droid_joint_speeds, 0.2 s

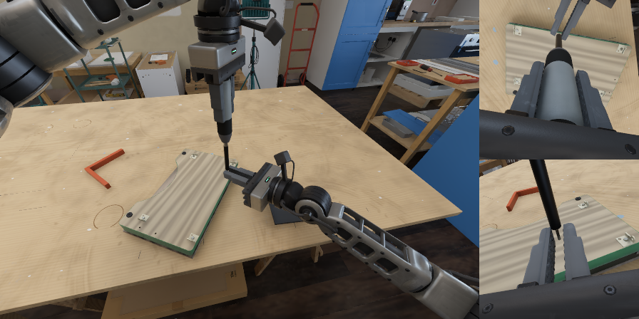R joints 27 30 -53 109 -126 18 -14, 455 52 110, 49 86 -12, 87 -49 0, 11. L joints 103 19 -78 82 -79 107 -42, 459 60 283, 0 -1 -100, -95 31 0, 32. Torso joints 337. Base. Head 4 42. Camera 123 6 456, 74 5 -67, 7 -100 0

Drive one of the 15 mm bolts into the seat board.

[-0.01, 0.00, 0.02, 0.02, -0.02, 0.02, 0.01, 0.90, 0.28, -0.02, -0.19, -0.11, 0.25, -0.05, -0.06, 1.00, -0.007, 0.000, 0.000, 0.00, 0.00, 0.00]
